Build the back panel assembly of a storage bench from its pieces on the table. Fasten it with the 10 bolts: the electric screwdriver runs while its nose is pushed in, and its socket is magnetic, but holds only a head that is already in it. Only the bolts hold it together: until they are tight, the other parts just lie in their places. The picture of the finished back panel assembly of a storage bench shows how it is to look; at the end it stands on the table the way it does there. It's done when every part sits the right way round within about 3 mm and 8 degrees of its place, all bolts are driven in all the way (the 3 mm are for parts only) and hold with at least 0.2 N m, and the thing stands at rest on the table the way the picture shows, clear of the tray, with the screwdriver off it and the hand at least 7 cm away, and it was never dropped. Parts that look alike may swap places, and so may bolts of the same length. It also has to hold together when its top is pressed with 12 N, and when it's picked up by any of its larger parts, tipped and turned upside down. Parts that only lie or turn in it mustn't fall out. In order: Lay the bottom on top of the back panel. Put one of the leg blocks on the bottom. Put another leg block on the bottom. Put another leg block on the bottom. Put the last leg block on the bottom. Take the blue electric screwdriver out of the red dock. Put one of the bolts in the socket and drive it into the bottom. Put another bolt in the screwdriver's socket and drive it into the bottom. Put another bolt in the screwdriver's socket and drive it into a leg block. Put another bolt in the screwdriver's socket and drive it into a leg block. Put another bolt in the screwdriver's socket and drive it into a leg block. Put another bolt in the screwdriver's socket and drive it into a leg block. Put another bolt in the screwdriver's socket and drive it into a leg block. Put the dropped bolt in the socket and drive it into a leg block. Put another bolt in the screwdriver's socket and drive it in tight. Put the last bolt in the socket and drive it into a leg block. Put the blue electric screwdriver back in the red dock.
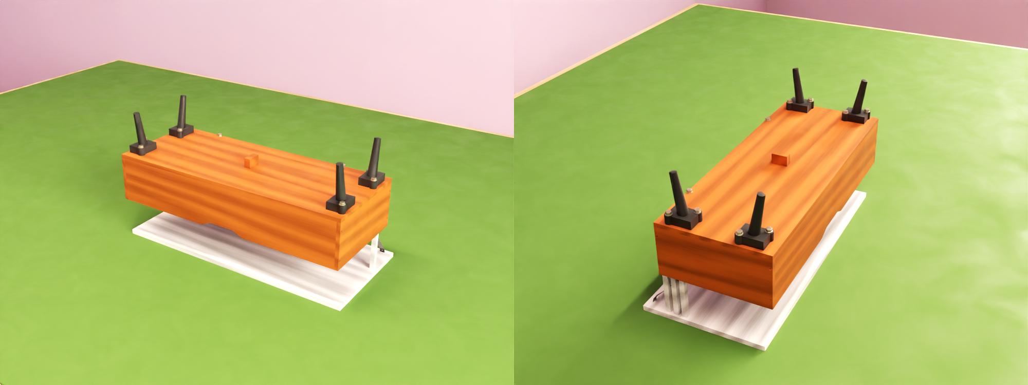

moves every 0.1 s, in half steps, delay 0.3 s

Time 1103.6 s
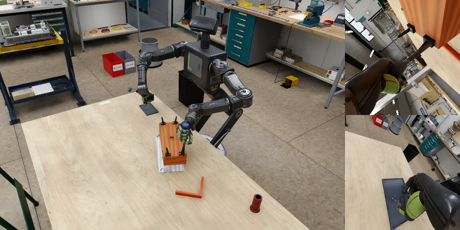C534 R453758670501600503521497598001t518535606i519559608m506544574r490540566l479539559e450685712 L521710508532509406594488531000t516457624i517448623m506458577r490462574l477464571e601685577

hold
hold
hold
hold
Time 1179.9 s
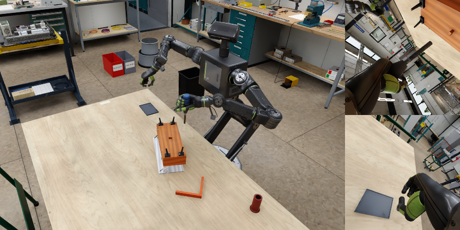C534 R455726678496600499403496475001t518535606i518559608m506543574r490540566l479539559e492670761 L505685544417510446553487416000t516457624i517447623m506458577r490462574l478464571e629693539

R506552522501546502500e468512463
R506554522499544503500
R507558524501544502500
R508558521502540503500
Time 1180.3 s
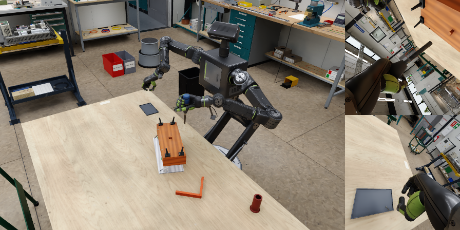C534 R457738684494600501401494514001t518535606i518559608m506543574r490540566l479539559e485672754 L505685544417510446553487416000t516457624i517447623m506458577r490462574l478464571e629693539

R509556518501532502500
R507548515501522502500e482514471
R503538510500512500500
R502524503500504500500
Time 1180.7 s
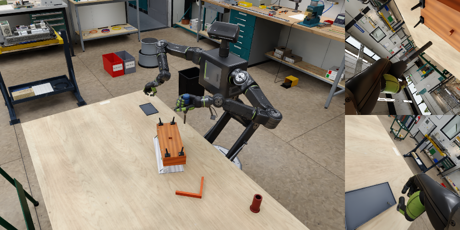C534 R458750688493600503409492540001t518535606i518559608m506543574r490540566l479539559e480675748 L505685544417510446553487416000t516457624i517447623m506458577r490462574l478464571e629693539

hold
R501500502
R501498502
hold
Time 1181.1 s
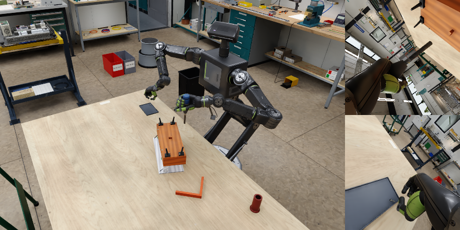C534 R458758689493600504412492547001t518535606i518559608m506543574r490540566l479539559e478678743 L505685544417510446553487416000t516457624i517447623m506458577r490462574l478464571e629693539

hold
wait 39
R500502500500496500500
R499508498501492502500
R499514498500486504500e503516505
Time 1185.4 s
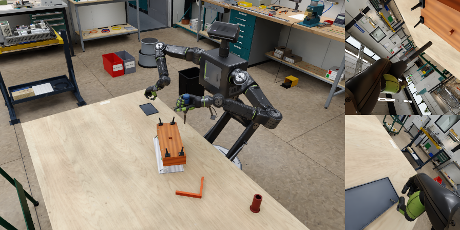C534 R458758689493600504412492547001t518535606i518559608m506543574r490540566l479539559e478678743 L505685544417510446553487416000t516457624i517447623m506458577r490462574l478464571e629693539

R498518497501480506500 Le500502500
R497520495501480506500e504520507
R496520493501482506500 Le503492501
R500524500502488503500e506522506
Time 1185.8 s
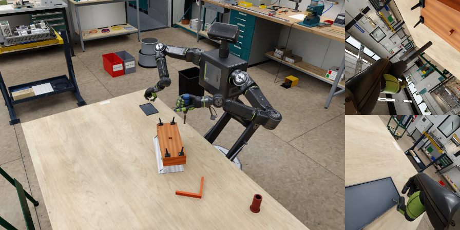C534 R458761688491599504409490539001t518535606i518559608m506543574r490540566l479539559e478679743 L505686544417510446553487416000t516457624i517447623m506458577r490462574l478464571e629694538

R499518498499492503500
R499518503
hold
hold
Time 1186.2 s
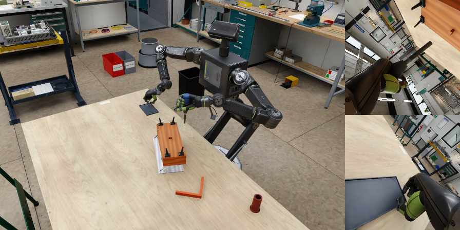C534 R457765687487599505405486528001t518535606i518559608m506543574r490540566l479539559e478683744 L505685544417510446553487416000t516457624i517447623m506458577r490462574l478464571e630692539

hold
hold
hold
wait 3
R503500501
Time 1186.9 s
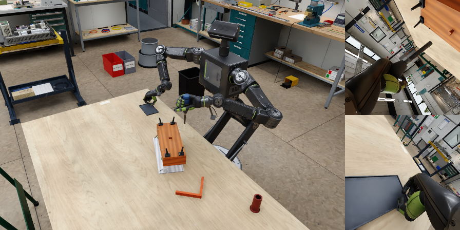C534 R456767687486599504405486527001t518535606i518559608m506543574r490540566l479539559e479684744 L505685544417510446553487416000t516457624i517447623m506458577r490462574l478464571e630692539

R503502501
R501502502
R501502502
hold
R501502502
hold
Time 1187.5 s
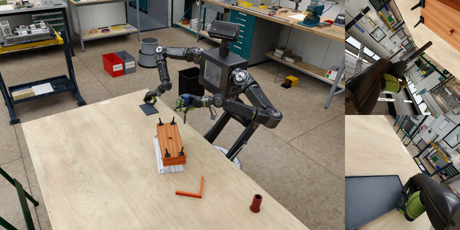C534 R457768687486599504405486527001t518535606i518559608m506543574r490540566l479539559e479684743 L505685544417510446553487416000t516457624i517447623m506458577r490462574l478464571e630692539

hold
hold
Rt499498502
hold
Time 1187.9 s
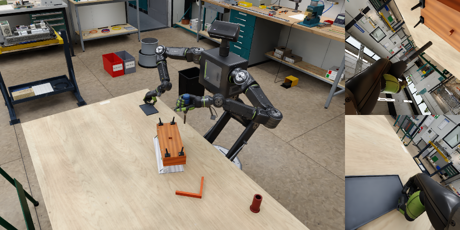C534 R457768687486599504405486527000t518536605i518559608m506543574r490540566l479539559e479685743 L505685544417510446553487416000t516457624i517447623m506458577r490462574l478464571e630692539

hold
R498502501
R496502500
R495500499
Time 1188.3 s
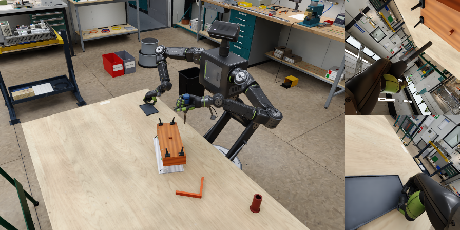C534 R457768687486599504405486527000t517536606i518559608m506543574r490540566l479539559e479685743 L505685544417510446553487416000t516457624i517447623m506458577r490462574l478464571e630692539

R492500495t500497502
R490502495t500497502
R490500495t501500500
R490498495
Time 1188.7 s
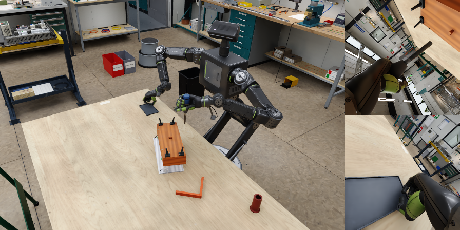C534 R455768687486599504405486527001t517535606i518559608m506543574r490540566l479539559e478685743 L506685544417510446553487416000t516457624i517447623m506458577r490462574l478464571e630692539

R489498493
R490500495t500501499
R492500498
R497500499
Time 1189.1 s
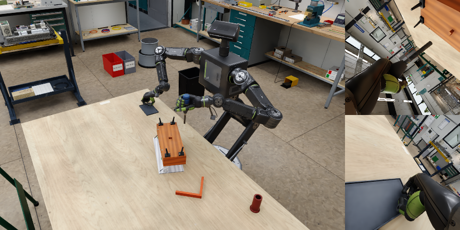C534 R452768685486599504405486527002t518534607i518559608m506543574r490540566l479539559e478685741 L505685544417510446553487416000t516457624i517447623m506458577r490462574l478464571e630692539

hold
hold
hold
Re560610557
hold
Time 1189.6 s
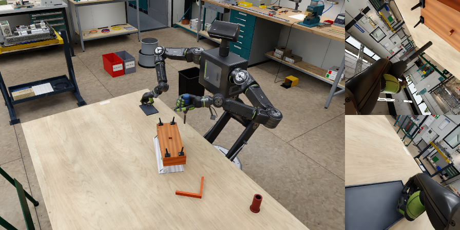C534 R451769684486599504405486527002t518535606i518559608m506543574r490540566l479539559e477685741 L505685544417510446553487416000t516457624i517447623m506458577r490462574l478464571e630692539

hold
Rt500499501
hold
hold
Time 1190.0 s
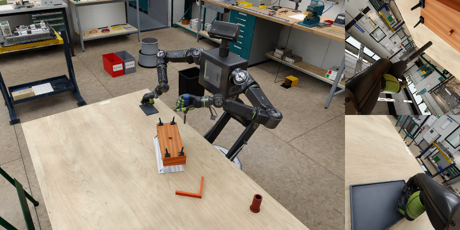C534 R452769684487599504405486527001t518535606i518559608m506543574r490540566l479539559e484698747 L505685544417510446553487416000t516457624i517447623m506458577r490462574l478464571e630692539

hold
hold
Lt501486495
hold
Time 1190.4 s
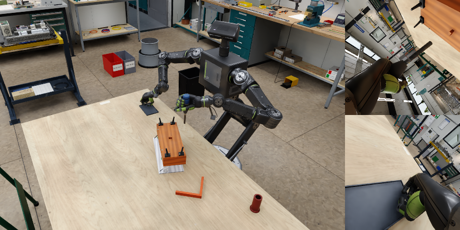C534 R451769684487599504405486527002t517535607i518559608m506543574r490540566l479539559e485699748 L505685544417510446553487416000t516457624i517447623m506458577r490462574l478464571e630692539

R501486502
R501470502 Lt502485494
R505458501498494497500
R511452503498486492500
R515456505498482489500
R515464505497480488500
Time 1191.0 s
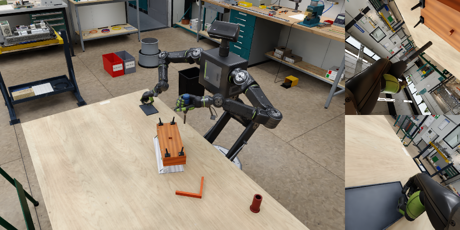C534 R451766684486599504405486527002t517535607i518559608m506543574r490540566l479539559e485698748 L505685544417510446553487416000t515457624i517448623m506458577r490462574l478464571e630692539

R512484504498484489500
R507500503499490494500
R501506502
R501504502
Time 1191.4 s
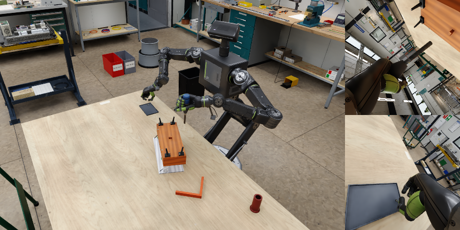C534 R454757685494600501401494515002t517535607i518559608m506543574r490540566l479539559e488691755 L505685544417510446553487416000t515457624i517447623m506458577r490462574l478464571e630692539

hold
hold
hold
hold
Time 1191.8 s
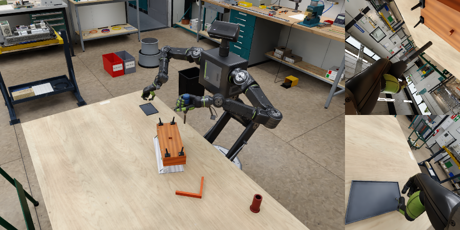C534 R455758685496600500401496511002t517535607i518559608m506543574r490540566l479539559e489690756 L505685544417510446553487416000t515457624i517447623m506458577r490462574l478464571e630692539

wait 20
Lt503485495
hold
hold
Lt502486495
hold
hold
hold
hold
hold
hold
hold
hold
hold
hold
hold
hold
hold
hold
hold
hold
R501500502
R501510506501502502500
R503524512500504504500
R505532516500504504500
R507536515501506506500
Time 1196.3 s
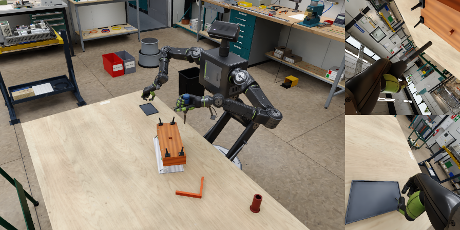C534 R455759686496600501401496512002t517535607i518559608m506543574r490540566l479539559e489690756 L505685544417510446553487416000t516457624i517448623m506458577r490462574l478464571e630692539

R503532510
R501524506
R500512504
R501504502
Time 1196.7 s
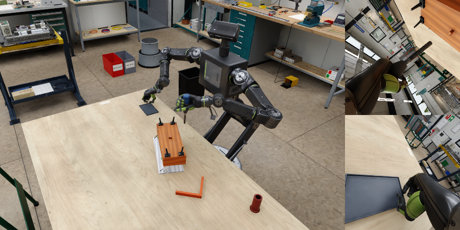C534 R455766688492600501401492515002t517535607i518559608m506543574r490540566l479539559e489692756 L505685544417510446553487416000t516457624i517448623m506458577r490462574l478464571e630692539

hold
hold
hold
hold
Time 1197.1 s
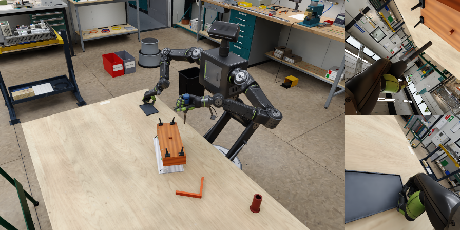C534 R455768689492600502401492515002t517535607i518559608m506543574r490540566l479539559e489694756 L505685544417510446553487416000t516457624i517448623m506458577r490462574l478464571e630692539

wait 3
R501500502
hold
R501502502
hold
R503502501
hold
hold
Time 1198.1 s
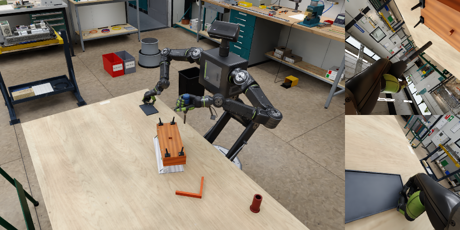C534 R455769689492600501401492515001t517535606i518559608m506543574r490540566l479539559e489694755 L505685544417510446553487416000t516457624i517448623m506458577r490462574l478464571e630692539

R501500502
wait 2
Rt500500501i500499500
Rt500504500i500495500
hold
Ri501495500
Rt500502500i501495499
Rt500502501
R500500500t500503501
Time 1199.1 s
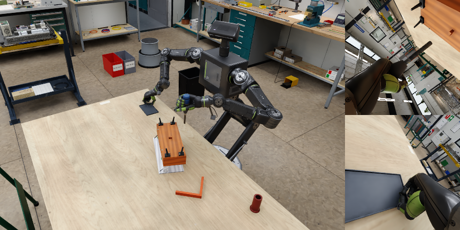C534 R455769689492600502401492515000t518538606i519555608m506543574r490540566l479539559e489694755 L505685544417510446553487416000t516457624i517448623m506458577r490462574l478464571e630692539

Rt500500499
Rt501503497i501496497m500500497r500501498l500501498
Ri501495497r500500497l501500497
R503500501t501505497m500500497l501500497
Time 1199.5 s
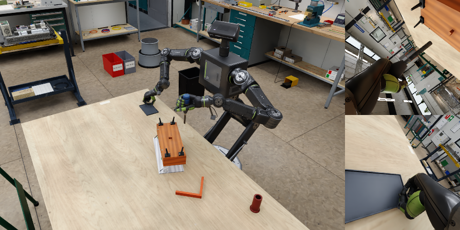C534 R455769689492600502401492515000t517539607i519553608m506543574r490540566l479539559e489694755 L506685544417510446553487416000t516457624i517448623m506458577r490462574l478464571e630692539

Rm500500497r500500497l501500497
Rm500500497r500500497
Rm500500497l500500498
Rm500500497r500500497l500500498
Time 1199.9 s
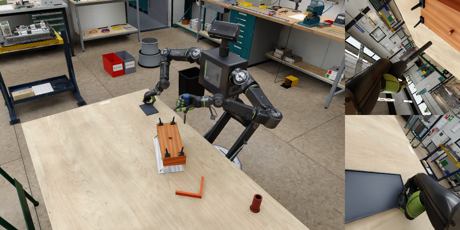C534 R455769689492600502401492515000t518539606i520552608m506543571r490540563l479539557e489694755 L505685544417510446553487416000t516457624i517448623m506458577r490462574l478464571e630692539

Rm500500497l500500498e537556515
Rm500500497r500501497l500501498
Rm500500497l500501498
Rt500504499m500501498
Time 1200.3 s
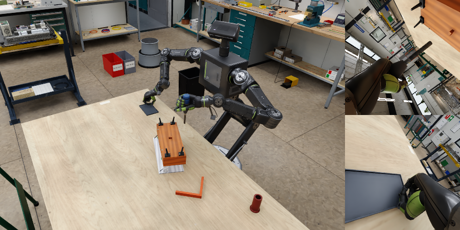C534 R455769688492600501401492514000t518539606i520552608m506543567r491540559l479539553e491697756 L505685544417510446553487416000t516457624i517448623m506458577r490462574l478464571e630692539

R499498503r499501499l500501499
R501488502m500501499
R501478502t501504498r499501499
R498480501r500502499
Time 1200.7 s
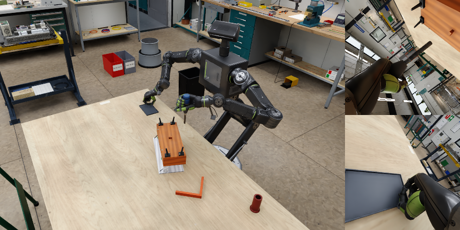C534 R455769689492600502401492515000t518540606i520552608m506544564r491541557l479540552e494701757 L506685544417510446553487416000t516457624i517448623m506458577r490462574l478464571e630692539

Ri500495497l500501500
hold
hold
hold
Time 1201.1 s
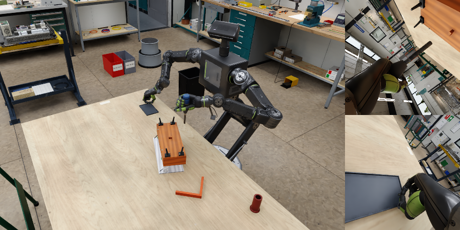C534 R455766689492600502401492515000t518540606i520552608m506545563r490542556l479541551e494700758 L505685544417510446553487416000t516457624i517448623m506458577r490462574l478464571e630692539

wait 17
Rt500504498
hold
hold
hold
hold
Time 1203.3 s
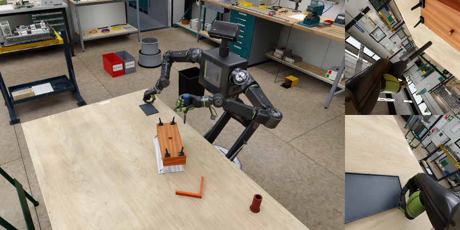C534 R455766689492600502401492515000t518540606i519552608m506545563r490543556l478542551e494700758 L505685544417510446553487416000t516457624i517448623m506458577r490462574l478464571e630692539

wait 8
R495490499 L500498504503502501500
R482474497 L496498512507506503500
R463462490500494500500 L490502522510510508500
R449458477500484500500 L488504533513512511500
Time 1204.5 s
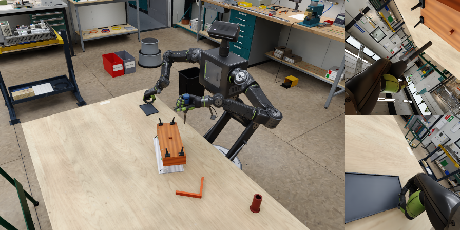C534 R455765689492600502401492515000t518540606i519552608m506545563r490543556l478542551e493700758 L505685545416510446553488416000t516457624i517448623m506458577r490462574l478464571e630692539

R447458459500474500500 L484508543517516513500
R459466443500466500500 L479508550517518516500
R472476438497464499500 L477508551518516517500
R486482438493464500500 L477508551517516516500i502511495
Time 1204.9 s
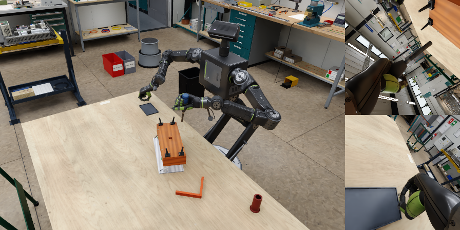C534 R446758685492600501401492507000t518540606i519552608m506545563r490543556l478542551e492698757 L503686550412508453547498412000t516457624i517448623m506458577r490462574l478464571e628695539

R496488444485464498500 L478510553514516515500
R501494452474468492500 L474510558512514516500e461560517
R506496459464472487500 L471514564511512514500
R510496463459474483500 L470516565511512514500
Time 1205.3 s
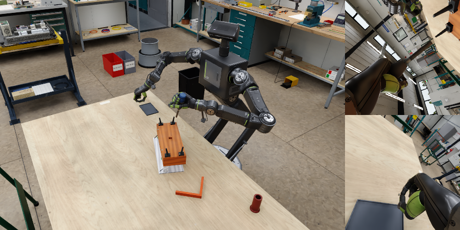C534 R440754671494600496402493479000t518540606i519552608m506545563r490543556l478542551e488699752 L497689562406501466534515407000t516457624i517448623m506458577r490462574l478464571e624701540

R512498467458476481500 L467514565510510513500
R516498469456478478500 L465516570508506509500e448512503
R517498471457482475500 L466510572504504507500e444448466
R517498473461484475500 L470510565502500503500
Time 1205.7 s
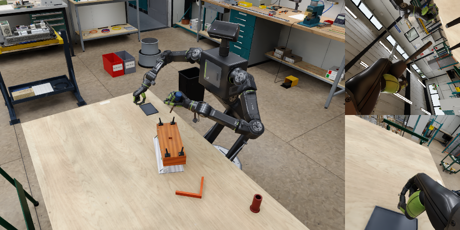C534 R442753660508595470408495460000t518540606i519552608m506545563r490543556l478542551e490698754 L490692576404493474523527407000t516457624i517448623m506458577r490462574l478464571e614717546

R518500475465486477500 L472512557502496499500t502485494
R519500474464486475500e512550488 L471514560
R525498471463484473500 L468516566499496498500t502484494
R532494471461484470500 L465516573t502485494
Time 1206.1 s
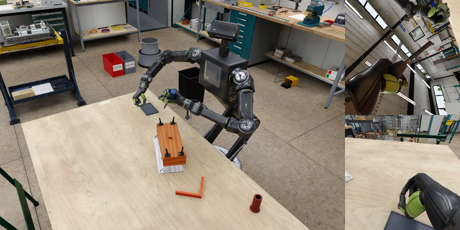C534 R447753652533576444415498448000t518540606i519552608m506545563r490543556l478542551e490699755 L481695593404489474521531407000t516457624i517448623m506458577r490462574l478464571e597711543

R535488469462486469500 L464516571500496500500
R541486471465486470500 L466520567502496499500
R548484471467486473500 L470520565501496497500e436516541
R552478473475490478500 L474520553e450514537
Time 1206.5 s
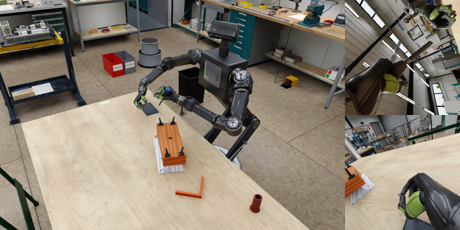C534 R453751645554548431421500439000t517540606i519552608m506545563r490543556l478542551e494714750 L472700608405488471524530408000t515457624i517447623m506458577r490462574l478464571e581713548

R552472478483494484500 L480522540
R540472485493496492500 L487522524502500499500e481516526
R526474489 L492518514
R512482493500500500500 L496510505
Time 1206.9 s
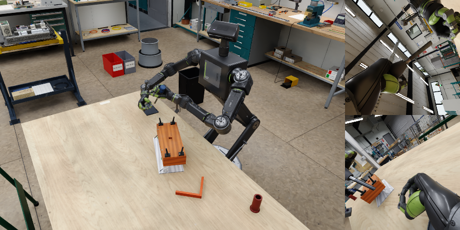C534 R463746639565525428426500433000t517540606i519552608m506545563r490543556l478542551e497721746 L466705619405489469526530408000t515457624i517447623m506458577r490462574l478464571e571717555

R505492497
hold
hold
hold
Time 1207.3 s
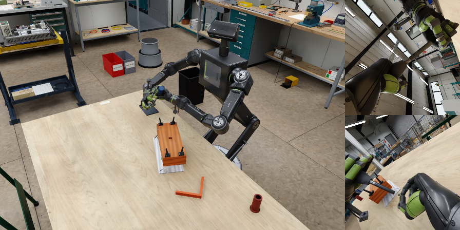C534 R467742637566523428426501432000t517540606i519552608m506545563r490543556l478542551e498721748 L464708622405489469526531408000t515457624i517447623m506458577r490462574l478464571e569720559

hold
hold
hold
hold
hold
hold
Li502512495
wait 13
R503496501
R504492502
R505490504
R504488502
R503490501
R503492498
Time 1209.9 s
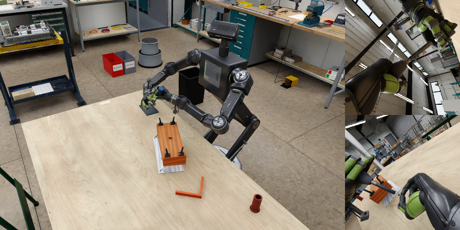C534 R467741638566523428427500432000t517540606i519552608m506545563r490543556l478542551e498720748 L464708622405489469526531408000t515457624i517447623m506458577r490462574l478464571e569720559

hold
hold
R503498501
hold
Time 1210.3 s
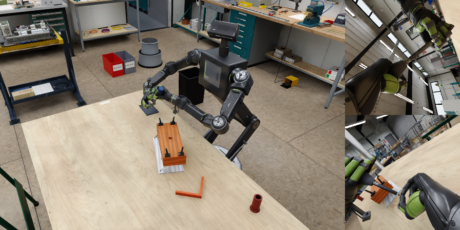C534 R468740638566523428426501432000t517540606i519552608m506545563r490543556l478542551e498719749 L464708622405489469526531408000t515457624i517447623m506458577r490462574l478464571e569720559

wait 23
Rt500506497i501494497
R503496498t501510494i502490494m500500501r500499501l500499501
R505494497t502513492i503487492l500499500
R505492497t502513491i503487491
Rt502514491m500500499r499501499l500500499
R502496499
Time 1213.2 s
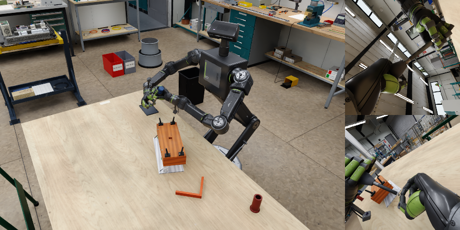C534 R468740638566523428426501432000t517540606i519552608m506545563r490543557l478542552e498719749 L464708622405489469526531408000t515457624i517447623m506458577r490462574l478464571e569720559

R503494498
hold
R504494500
R504492500503502501500
